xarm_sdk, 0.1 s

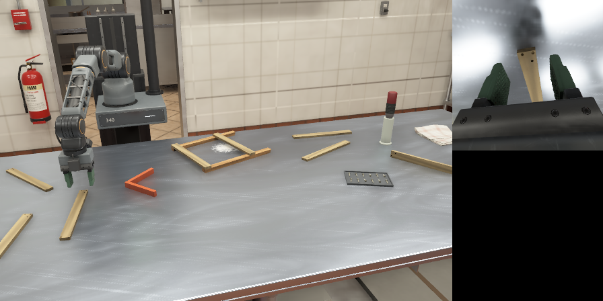R 652 -139 49, 1 0 -100, 11 99 0, 57. Base. Camera 1878 52 638, -89 22 -40, 25 97 -2
arm.set_servo_cartesian([652.0, -139.2, 48.6, 179.8, 0.8, 173.5])
arm.set_gripper_position(518)
base.move(0.0, 0.0, 0.0)

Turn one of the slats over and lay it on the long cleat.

arm.set_servo_cartesian([652.8, -138.6, 34.6, 179.8, 0.8, 173.5])
arm.set_gripper_position(491)
